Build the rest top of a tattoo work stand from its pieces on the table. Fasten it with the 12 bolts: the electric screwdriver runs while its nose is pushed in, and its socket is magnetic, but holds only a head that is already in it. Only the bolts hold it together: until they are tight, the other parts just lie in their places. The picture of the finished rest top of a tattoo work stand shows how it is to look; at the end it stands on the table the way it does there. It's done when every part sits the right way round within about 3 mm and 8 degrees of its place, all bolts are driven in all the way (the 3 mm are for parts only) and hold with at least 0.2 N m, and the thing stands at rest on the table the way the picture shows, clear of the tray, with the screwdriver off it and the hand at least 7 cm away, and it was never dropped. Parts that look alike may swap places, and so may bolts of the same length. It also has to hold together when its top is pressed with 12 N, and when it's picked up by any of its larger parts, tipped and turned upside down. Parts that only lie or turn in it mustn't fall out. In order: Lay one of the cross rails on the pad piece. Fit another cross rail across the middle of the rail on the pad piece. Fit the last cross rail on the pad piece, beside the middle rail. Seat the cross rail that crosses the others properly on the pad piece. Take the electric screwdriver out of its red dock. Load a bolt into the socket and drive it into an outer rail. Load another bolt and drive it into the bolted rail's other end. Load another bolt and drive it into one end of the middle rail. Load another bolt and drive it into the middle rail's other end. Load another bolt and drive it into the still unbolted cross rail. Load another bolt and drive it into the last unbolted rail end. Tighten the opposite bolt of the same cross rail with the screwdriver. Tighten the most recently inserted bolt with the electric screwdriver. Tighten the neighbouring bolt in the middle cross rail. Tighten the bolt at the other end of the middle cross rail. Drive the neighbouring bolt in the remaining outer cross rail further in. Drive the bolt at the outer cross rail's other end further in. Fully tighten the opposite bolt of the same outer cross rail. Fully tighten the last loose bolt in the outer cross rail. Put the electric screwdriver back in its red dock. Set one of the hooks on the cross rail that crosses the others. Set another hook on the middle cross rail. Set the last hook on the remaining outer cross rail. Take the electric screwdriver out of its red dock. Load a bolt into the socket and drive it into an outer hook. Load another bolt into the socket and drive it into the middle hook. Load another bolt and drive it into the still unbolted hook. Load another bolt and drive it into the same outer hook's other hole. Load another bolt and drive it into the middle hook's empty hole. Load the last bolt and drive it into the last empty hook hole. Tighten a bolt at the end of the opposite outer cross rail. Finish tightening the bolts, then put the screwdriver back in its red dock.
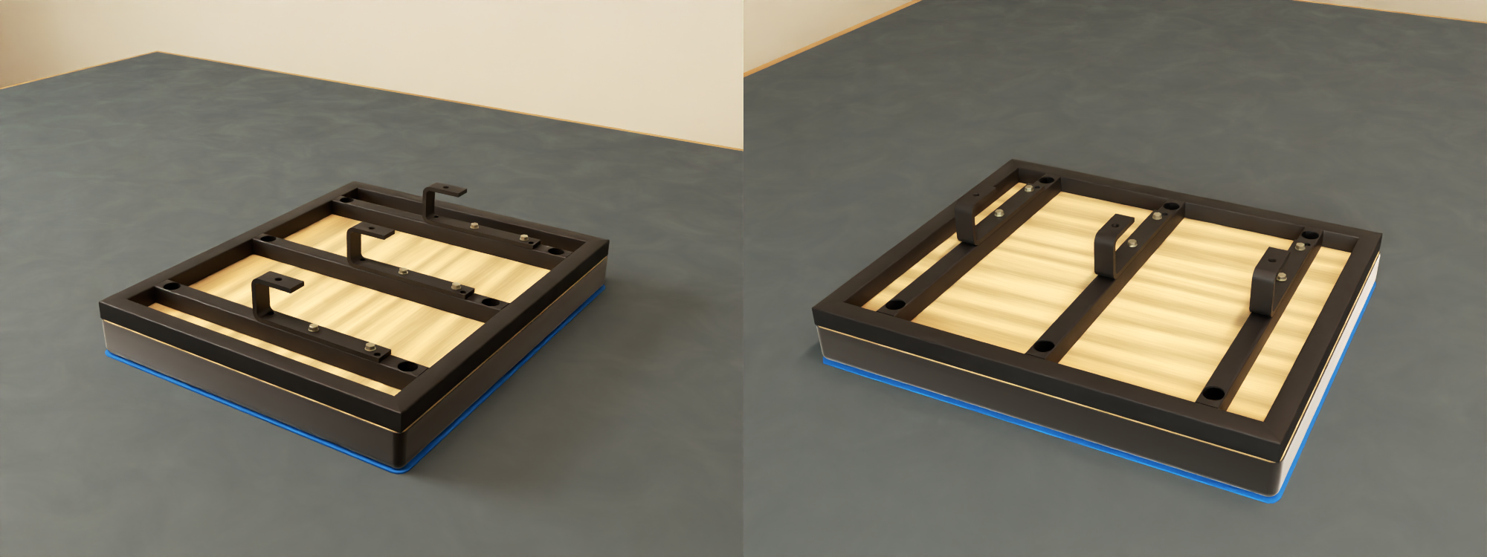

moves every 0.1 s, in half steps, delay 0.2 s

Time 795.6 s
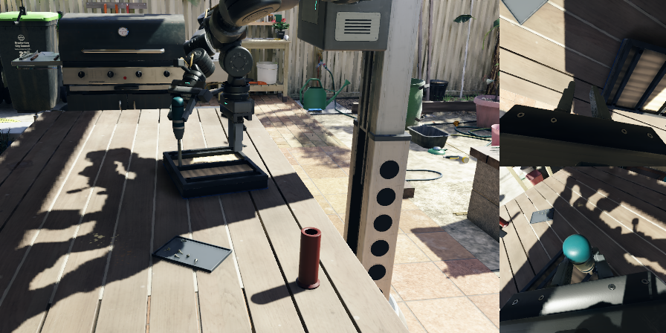C520 R448586591475563427406501533036e468526704 L493591540500600500465500594028e500497485

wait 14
R502498502
R502500502
hold
hold
hold
hold
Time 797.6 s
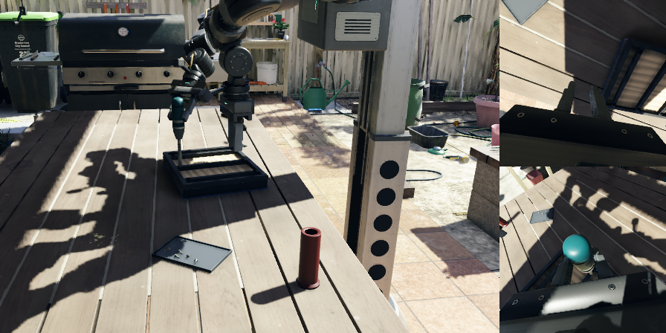C520 R448586591475563426406501533036e468526704 L493591540500600500465500594028e500497485

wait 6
R500498500500496500500
R500494500500488500500
R500490500500486500500
hold
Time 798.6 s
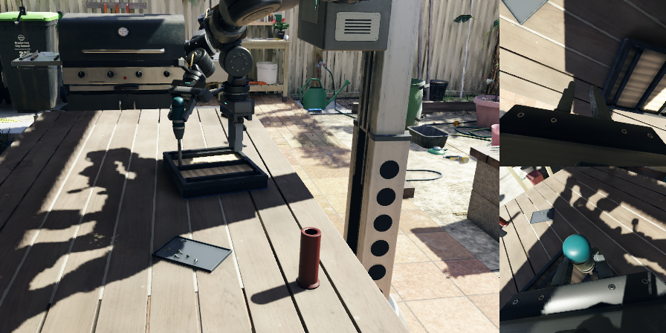C520 R448586591476563426405501531036e468525704 L493591540500600500465500594028e500497485

hold
hold
hold
hold
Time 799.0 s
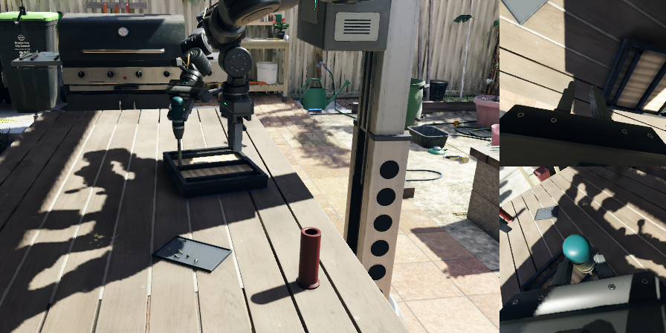C520 R448586591480563425404501526036e467524704 L492592540501600500465500594028e500497485

R500508502
R500518500
R500514500500502500500
R500496500
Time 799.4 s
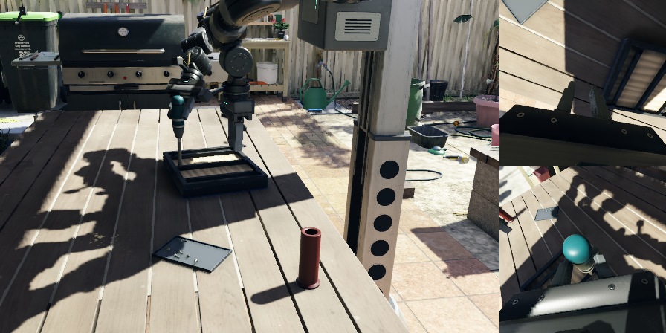C520 R448586591480563425404501526036e467524704 L493591540500600500465500594028e500497485

R500498500500500500500
hold
hold
hold
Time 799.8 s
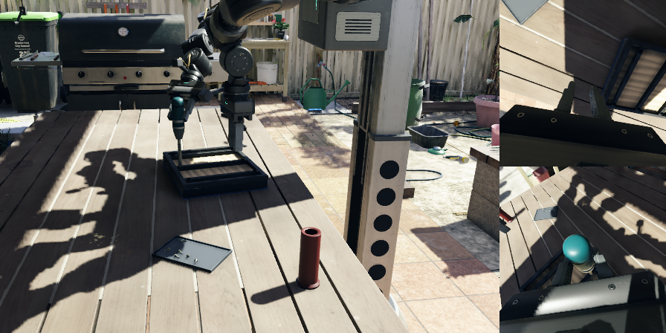C520 R448586591480563425404501527036e467525704 L493591540500600500465500594028e500497485

hold
hold
hold
R500498500
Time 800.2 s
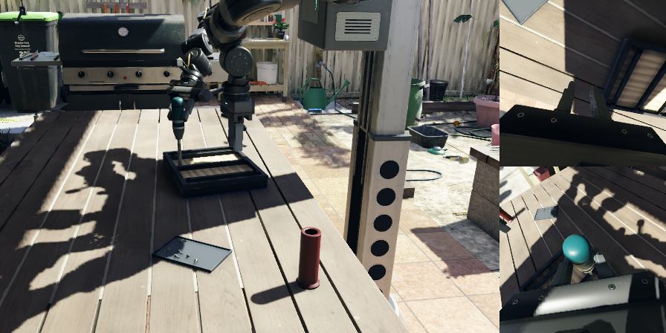C520 R448586591480563425404501527036e467525704 L493591540500600500465500594028e500497485

R500494500
hold
hold
hold
hold
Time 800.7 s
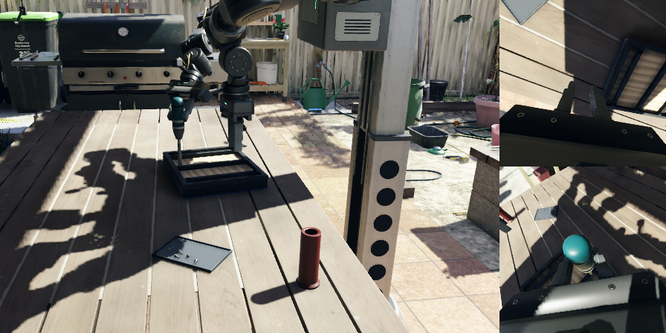C520 R448586591480563425404501527036e467525704 L493591540500600500465500594028e500497485

hold
hold
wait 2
R502508500
R502518500
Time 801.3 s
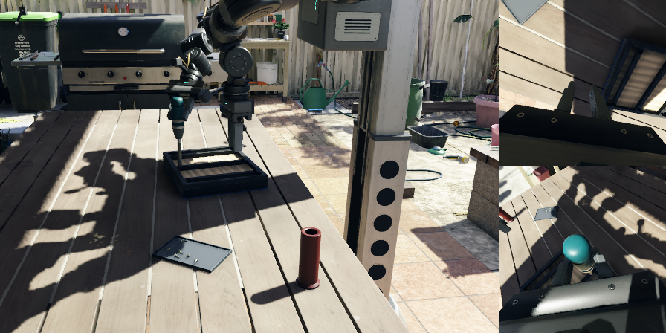C520 R448586591480563425404501527036e467524704 L493591540500600500465500594028e500497485

R502508500498502500500
R500492500
R500490500
R500502500500498500500
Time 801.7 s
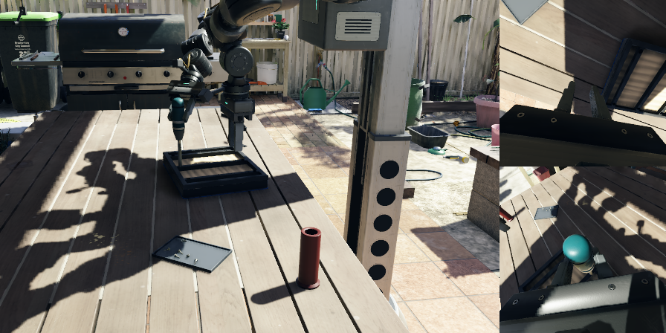C520 R448586591479563425404500527036e467525704 L493591540500600500465500594028e500497485

hold
hold
hold
hold
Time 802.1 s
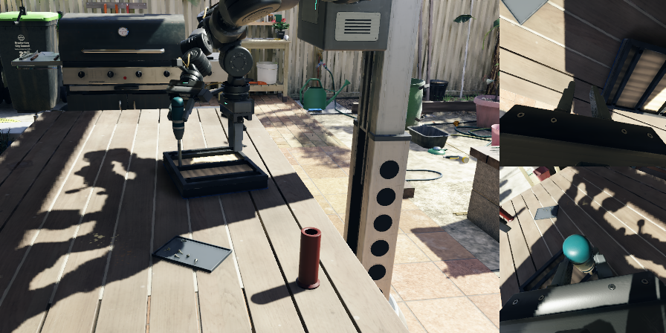C520 R448586591480563425403500526036e467525704 L493591540500600500465500594028e500497485

hold
R500498500
R500494500
R500492500
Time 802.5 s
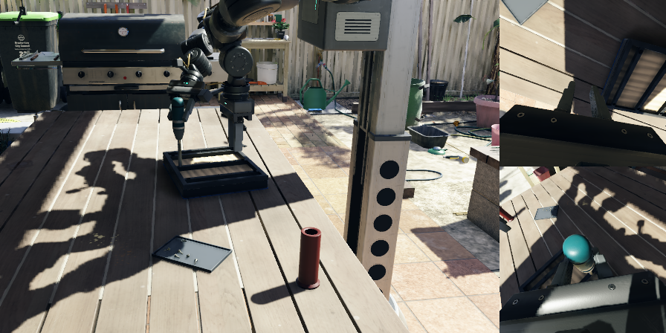C520 R448586591480563425403501526036e467525704 L493591540500600500465500594028e500497485

hold
hold
hold
hold
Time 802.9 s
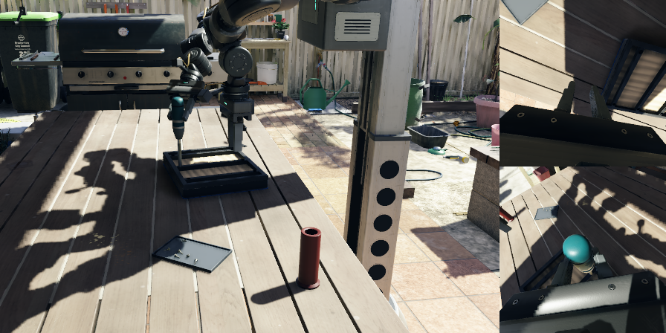C520 R448586591480563425403501526036e467524704 L493591540500600500465500594028e500497485

hold
hold
R500502500
R500512500
R500518500500502502500
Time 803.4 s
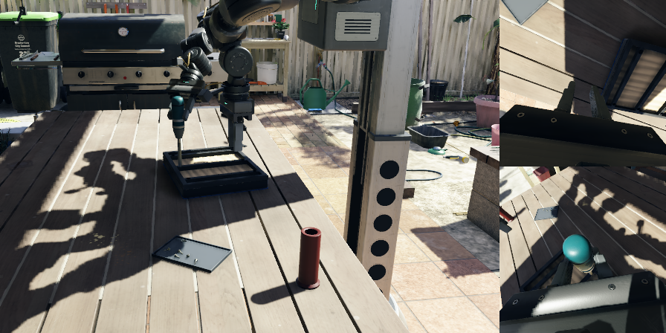C520 R448586591480563425403500526036e467524704 L493591540500600500465500594028e500497485

R500506500
R500498500500500500500
hold
hold
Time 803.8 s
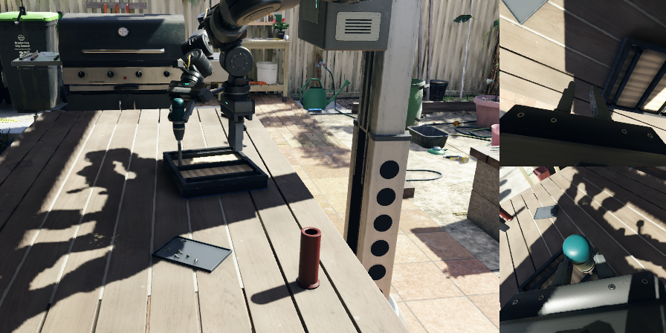C520 R448587591480563425403500526036e467525703 L493591540500600500465500594028e500497485

hold
hold
hold
hold
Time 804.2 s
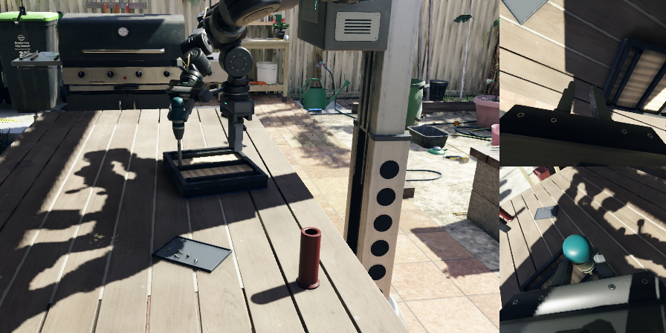C520 R448586591480563425404501526036e467525703 L493591540500600500465500594028e500497485

R498496500
R500486500
R500484500
hold
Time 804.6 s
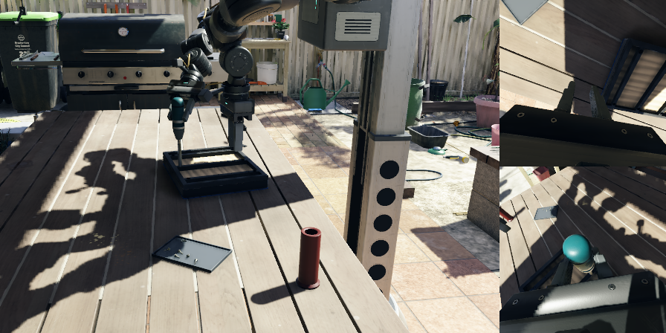C520 R448586591480563425403501526036e467525704 L493591540500600500465500594028e500497485

hold
hold
hold
hold
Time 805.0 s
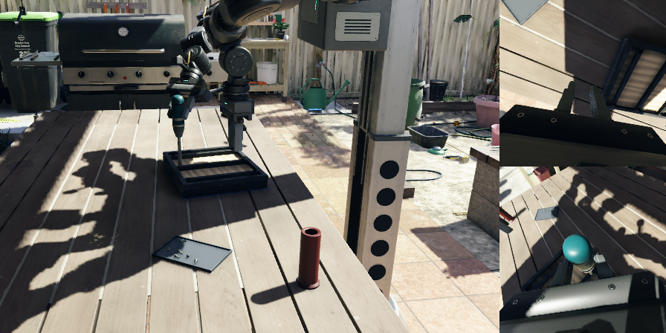C520 R448585591480563425403501526036e467524704 L493591540500600500465500594028e500497485

hold
hold
R500498502500498500500
R500504500500490500500
R500506500500486500500
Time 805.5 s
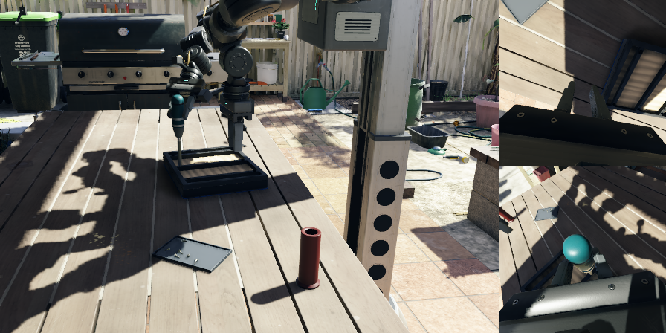C520 R448585591480563425403501526036e467524704 L493591540500600500465500594028e500497485

R502504500
hold
hold
hold
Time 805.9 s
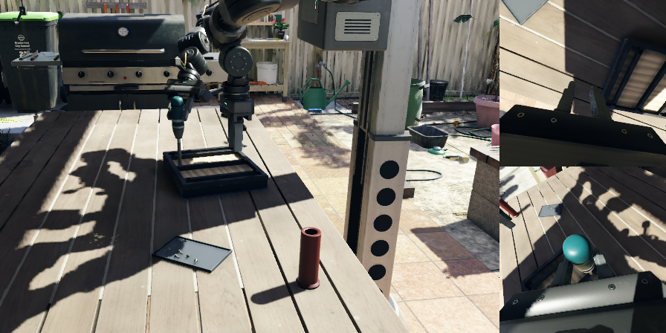C520 R448586591485563424402501520036e466523703 L493591540500600500465500594028e500497485

hold
R500504500
R500516500
R500518500
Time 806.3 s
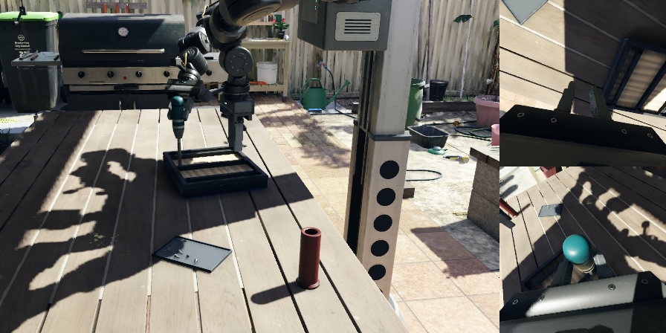C520 R448586591485563424402501520036e467523703 L493591540500600500465500594028e500497485

R500500500500502502500
R500488500
R498490500500506500500
hold
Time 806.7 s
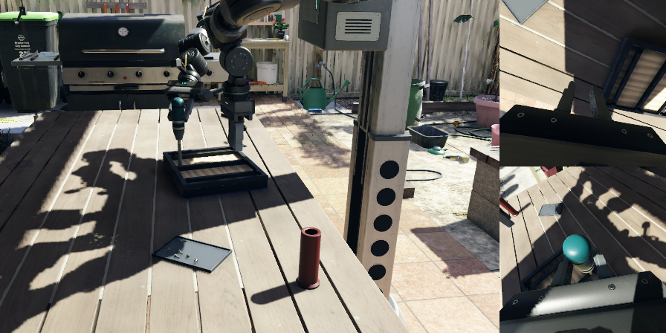C520 R448586591484563424402500520036e467524703 L493591540500600500465500594028e500497485

hold
hold
hold
hold
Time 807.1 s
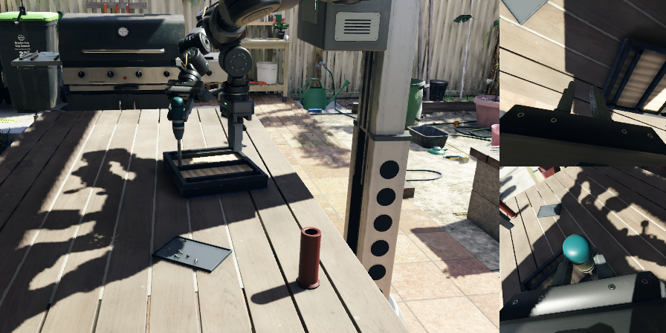C520 R448586591484563424402501522036e467524703 L493591540500600500465500594028e500497485

hold
hold
R502492502498498502500
R502492502498496502500
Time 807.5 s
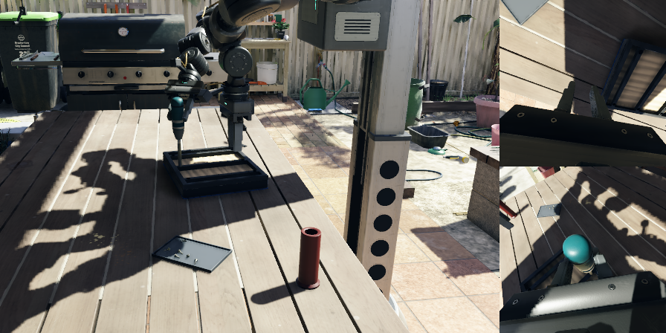C520 R448586591484564425402501522036e467524703 L492591540500600500465500594028e500497485

hold
hold
hold
hold
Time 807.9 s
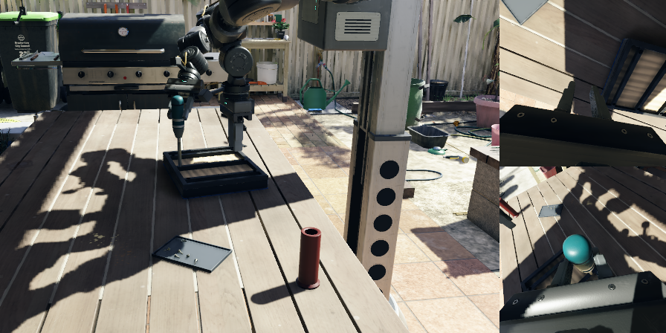C520 R448585591485563424402500520036e467523703 L493591540500600500465500594028e500497485

R500500500
hold
hold
R502502500
R500514500
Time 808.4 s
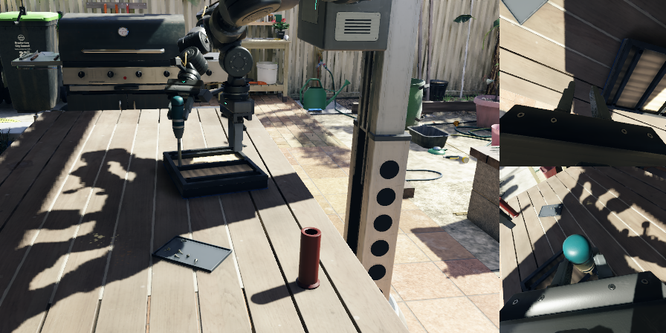C520 R448586591485563424402501520036e467523703 L493591540500600500465500594028e500497485

R500518500
R500502500498502500500
R500490500
R498500500500500500500
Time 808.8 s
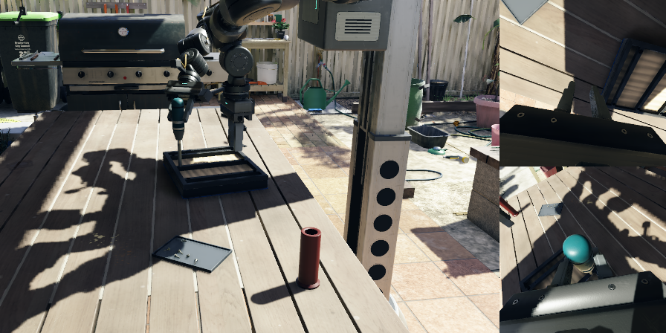C520 R448587591486563424402500519036e467524703 L493591540500600500465500594028e500497485

hold
hold
R502502500
hold
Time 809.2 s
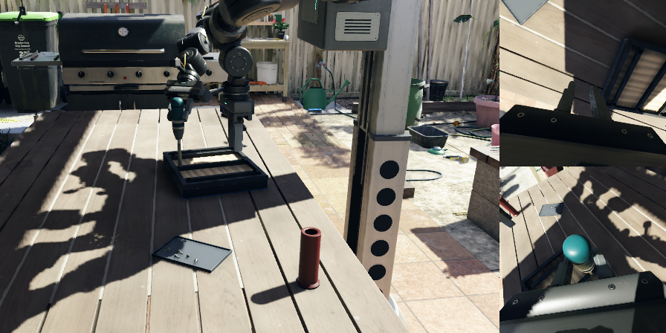C520 R448586591486563424402501519036e467524703 L493591540500600500465500594028e500497485

hold
hold
R500498500
R500494500498502502500
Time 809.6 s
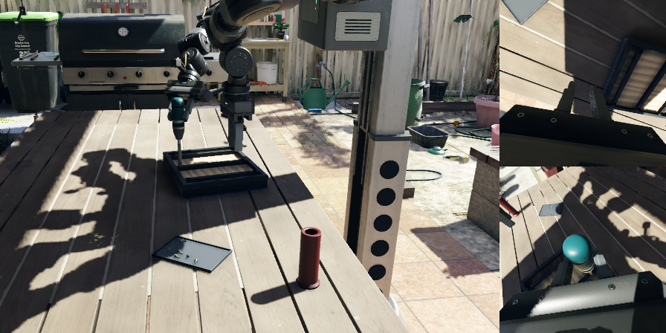C520 R448586591486563424402501519036e467524703 L493591540500600500465500594028e500497485

hold
hold
hold
hold
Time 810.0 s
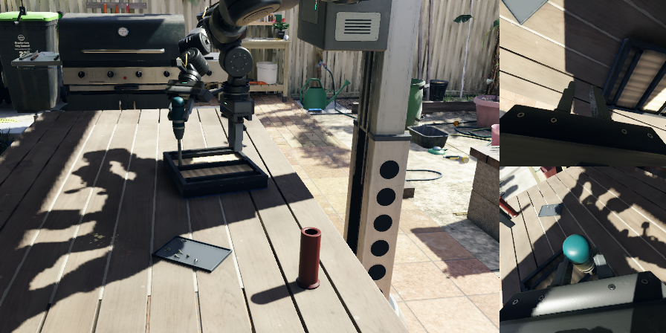C520 R448586591485563424402501520036e467524704 L493591540500600500465500594028e500497485

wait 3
R500492500
R500488500
R500486500
R500490500
hold
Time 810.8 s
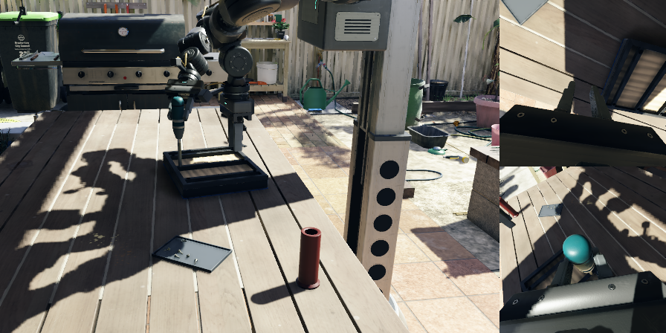C520 R448585591485563424402500520036e466523704 L493591540500600500465500594028e500497485

hold
hold
hold
hold
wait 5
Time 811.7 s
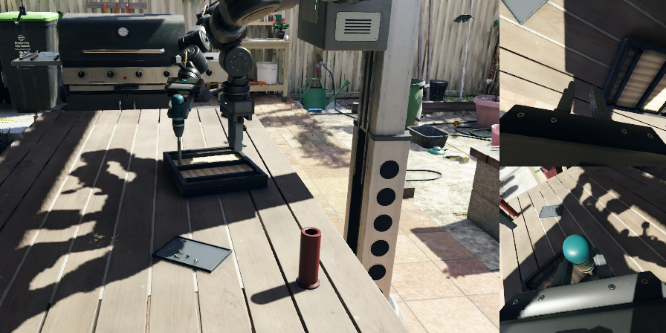C520 R448584591485563424402500520036e466523704 L493591540500600500465500594028e500497485

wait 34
R500494500
R502486500
R506474502500498500500
R519468507500494500500
R545472517502484500500
R570480527502474500500
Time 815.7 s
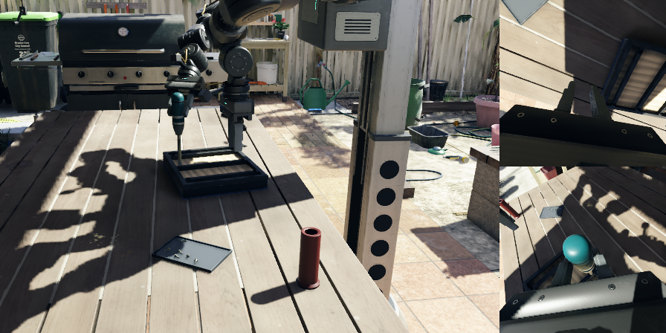C520 R448582591485563424402500519036e466522704 L493591540500600500465500594028e500497485

R595490534502464500500
R607496539502460500500
R613500542502458500500
R611500543500458500500e506488528
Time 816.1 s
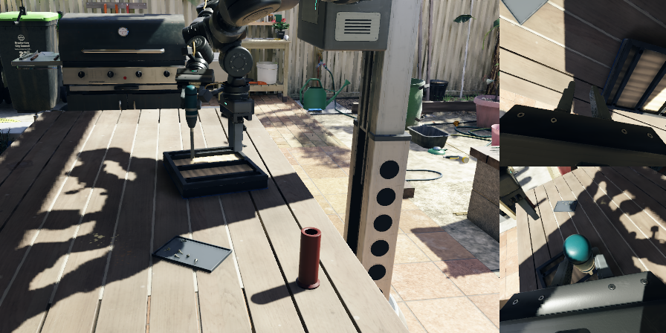C520 R460578595497564423400500504036e466518709 L493591540500600500465500594028e500497485

R613500542498456500500
R607500539496460500500
R593504534498466498500
R570510527498474498500
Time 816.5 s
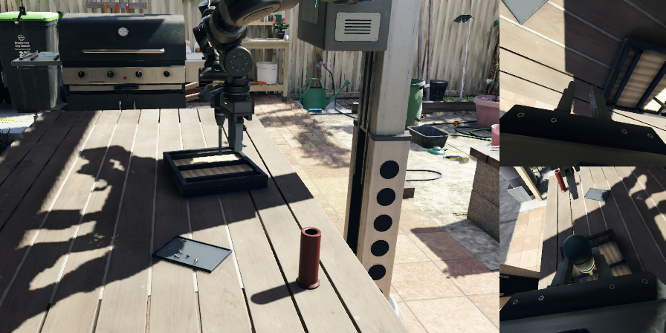C520 R485578604521564426404499473036e468516716 L493591540500600500465500594028e500497485

R539512515498484500500
R519512507
R504508502500498500500
hold
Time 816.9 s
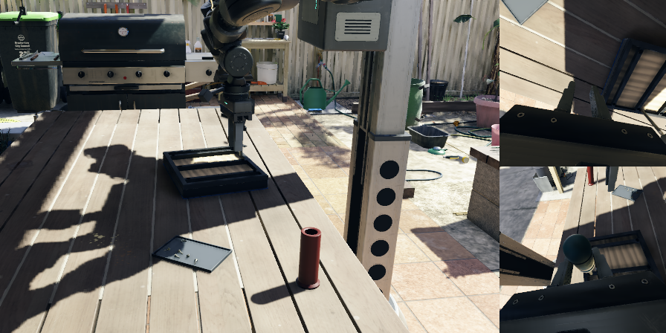C520 R497580609532563429409499458036e469518718 L493591540500600500465500594028e500497485

hold
hold
R502498500500500498500
hold
hold
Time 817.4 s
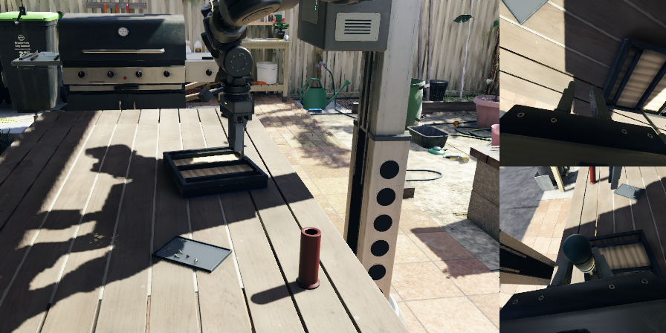C520 R497581609532563430409499458036e469519717 L493591540500600500465500594028e500497485

hold
R500498502
hold
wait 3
R502504500
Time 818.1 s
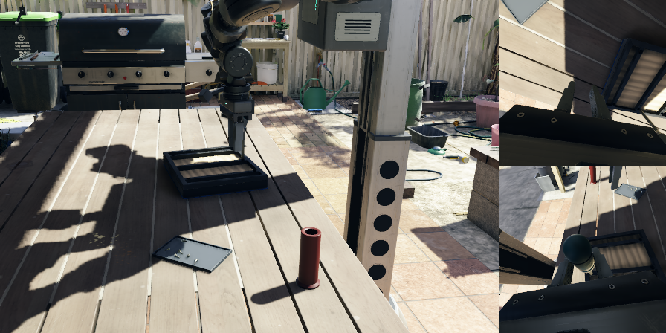C520 R497581609533563430409500458036e470519718 L493591540500600500465500594028e500497485

R502508498
R502510498
R500506500
R500506500
R500504500
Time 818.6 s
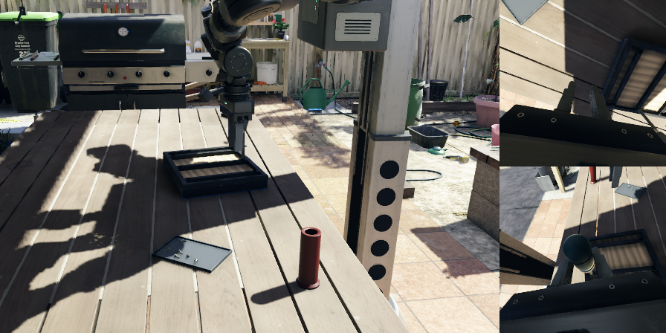C520 R497583609533563430409500458036e470520717 L493591540500600500465500594028e500497485

hold
hold
hold
hold
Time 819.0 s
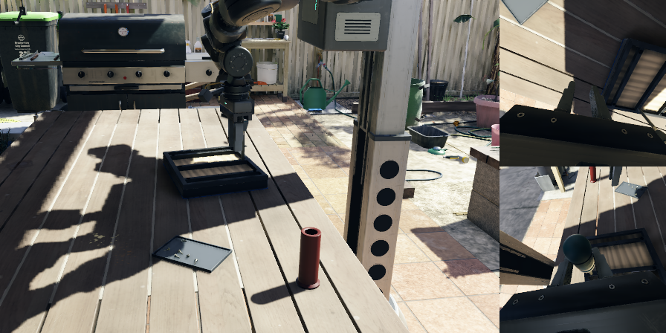C520 R497584608533563430409500458036e470521717 L493591540500600500465500594028e500497485

hold
R500502502
R500510502
R500516502
R500512500
R500504500
hold
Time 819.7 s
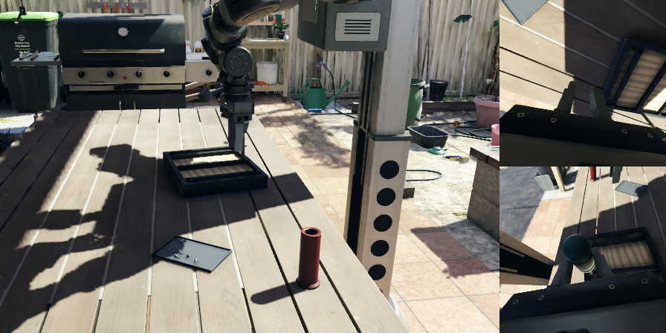C520 R497586609533563429409500458036e470522717 L493591540500600500465500594028e500497485

hold
hold
hold
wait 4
R500500500
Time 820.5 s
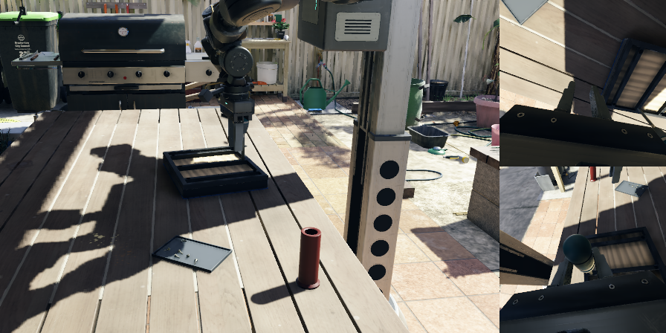C520 R497586609533563429409500458036e471522717 L493591540500600500465500594028e500497485

R500498500
hold
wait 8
R500498500500498500500
R502496500500492500500
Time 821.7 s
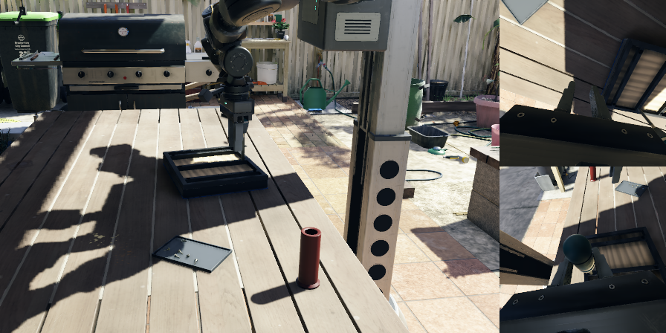C520 R497586609533563429409500458036e471522717 L493591540500600500465500594028e500497485

R502494500500486500500
hold
hold
hold
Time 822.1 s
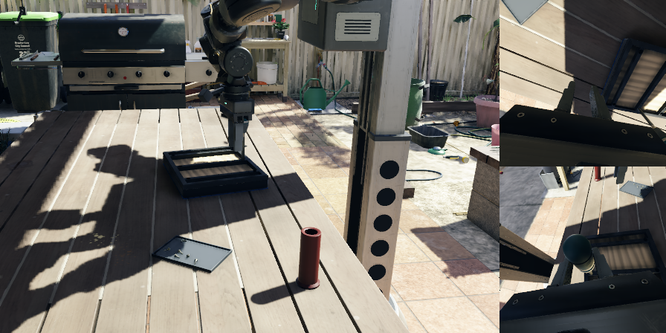C520 R497585609537563432412500452036e469520715 L493591540500600500465500594028e500497485

hold
hold
R500500500
R500512500
R500520500
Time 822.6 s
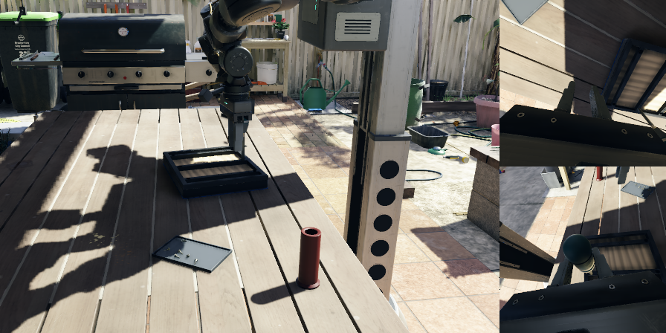C520 R497585609537563432412500452036e469521715 L493591540500600500465500594028e500497485

R502506500500502500500
R502490500
R500490500500502500500
R498492500500502498500
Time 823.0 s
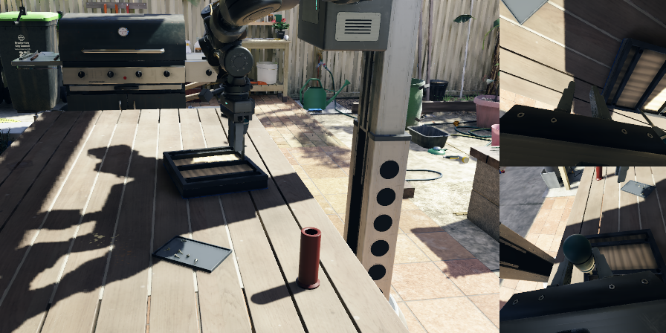C520 R498586609536563431412499453036e470521715 L493591540500600500465500594028e500498485

hold
hold
hold
hold
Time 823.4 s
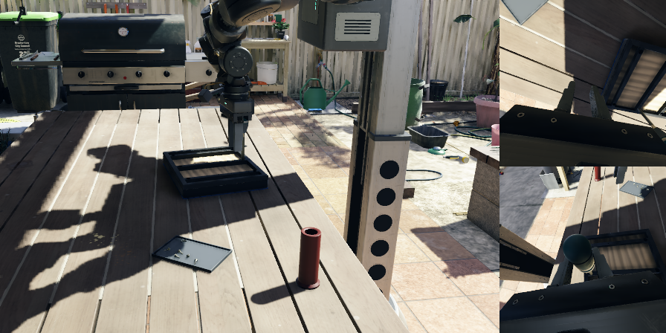C520 R497585609536563431411500454036e470521716 L493591540500600500465500594028e500497485

R500498500
R502500500
R502510500
R502520502500502500500e504508496
